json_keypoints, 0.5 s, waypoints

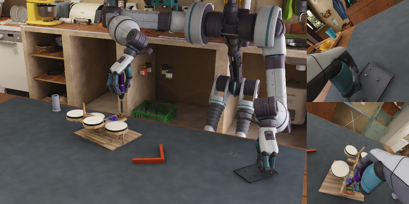R 644 -365 977, -1 2 -100, 90 -43 -1, 25, tips 22 35 153, 34 79 154, 9 81 154. L 753 330 789, 4 -2 -100, -88 -47 -3, 0, tips 24 -45 133, 27 -72 135, 8 -54 93. Base. Camera 2017 472 1547, -84 -41 -37, -44 90 0
{"right": {"points": [645.0, -366.5, 1096.8, 624.0, -354.8, 977.1, 664.4, -374.3, 976.5], "thumb": [21.6, 34.8, 153.1], "index": [33.9, 78.6, 154.2], "middle": [9.3, 81.4, 153.9]}, "left": {"points": [747.9, 331.9, 909.1, 744.1, 325.2, 789.0, 761.7, 334.7, 789.5], "thumb": [24.1, -44.9, 133.5], "index": [27.0, -71.6, 135.2], "middle": [8.4, -54.3, 92.7]}, "base": [0.0, 0.0, 0.000]}

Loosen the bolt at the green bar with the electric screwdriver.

{"right": {"points": [647.0, -365.8, 1096.3, 635.1, -354.1, 976.5, 655.6, -375.4, 976.0], "thumb": [22.5, 56.8, 146.2], "index": [32.1, 67.7, 151.0], "middle": [8.9, 69.4, 149.0]}, "left": {"points": [747.7, 332.1, 908.5, 743.9, 325.3, 788.3, 761.5, 334.7, 788.9], "thumb": [24.2, -45.3, 133.1], "index": [27.0, -71.0, 135.5], "middle": [8.9, -54.9, 92.9]}, "base": [-0.2, 0.0, 0.000]}
